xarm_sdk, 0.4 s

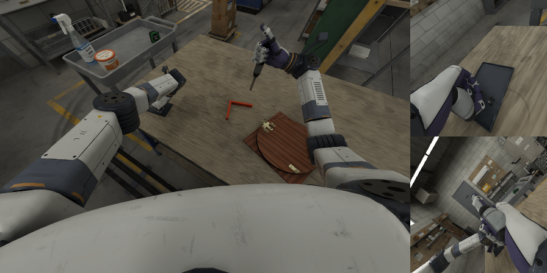R 594 -241 330, -30 95 9, 94 28 17, 0, tips 68 93 80, 22 36 65, 5 32 59, -11 29 55, -28 36 67. L 673 174 11, 20 10 -98, 35 -94 -2, 0, tips 18 -40 106, 19 -53 108, 6 -44 66, -10 -42 59, -21 -41 53. Base. Camera 116 -9 605, 49 -6 -87, -13 -99 0
right.set_servo_cartesian([593.6, -241.1, 329.9, 61.5, -78.6, -134.5])
right.set_gripper_position(0)
right.move_thumb(68.3, 93.5, 79.6)
right.move_index(22.1, 35.6, 64.8)
right.move_middle(5.4, 31.7, 58.7)
right.move_ring(-11.5, 28.6, 55.4)
right.move_little(-27.5, 35.6, 67.1)
left.set_servo_cartesian([673.0, 173.9, 10.5, -178.8, -12.7, 20.1])
left.set_gripper_position(0)
left.move_thumb(17.8, -39.9, 105.9)
left.move_index(19.5, -52.6, 107.8)
left.move_middle(6.4, -44.1, 66.3)
left.move_ring(-9.9, -41.5, 59.0)
left.move_little(-21.3, -41.2, 53.4)
base.move(0.0, 0.0, 0.0)

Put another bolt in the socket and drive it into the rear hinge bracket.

right.set_servo_cartesian([581.6, -203.6, 346.9, 54.9, -75.5, -125.4])
right.move_thumb(63.8, 96.0, 79.7)
right.move_index(22.5, 36.0, 60.9)
right.move_middle(4.7, 35.7, 56.4)
right.move_ring(-11.0, 30.8, 52.0)
right.move_little(-27.8, 36.6, 63.5)
left.set_servo_cartesian([671.3, 170.7, 51.6, -180.6, -13.0, 18.5])
left.move_thumb(17.7, -42.2, 104.4)
left.move_index(19.8, -50.2, 106.4)
left.move_middle(6.5, -44.2, 66.3)
left.move_ring(-10.4, -41.1, 59.2)
left.move_little(-20.8, -41.2, 53.3)
base.move(0.1, 0.1, 0.0)
